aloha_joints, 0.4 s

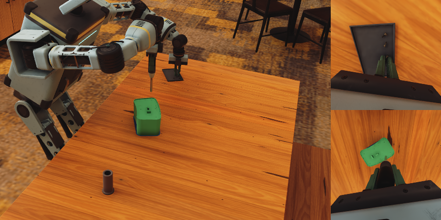R joints 122 4 -83 86 -82 98 -110, 453 55 1059, 1 1 -100, -23 97 1, 34. L joints 90 74 -92 83 86 -65 -64, 444 544 775, 0 0 -100, 96 27 0, 7. Torso joints 432. Base. Camera 998 -1535 1923, -24 80 -55, 95 32 6
[1.565, 1.291, -1.597, 1.453, 1.503, -1.130, -1.116, 0.07, 2.132, 0.067, -1.445, 1.498, -1.435, 1.716, -1.924, 0.31, 0.432, 0.000, 0.000, 0.000]

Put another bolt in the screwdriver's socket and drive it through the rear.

[1.563, 1.289, -1.598, 1.450, 1.503, -1.128, -1.117, 0.00, 2.133, 0.066, -1.444, 1.496, -1.434, 1.717, -1.924, 0.00, 0.432, 0.000, 0.000, 0.000]
